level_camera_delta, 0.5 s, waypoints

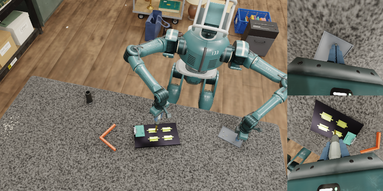R 122 1170 758, 0 100 0, -74 0 -68, 27. L 641 1344 720, 0 100 0, -32 0 -95, 2. Base. Camera 1359, 3 79 62, 100 -3 0

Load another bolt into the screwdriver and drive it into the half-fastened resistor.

R500506499500500500473 L500502500500500500501 B500500500
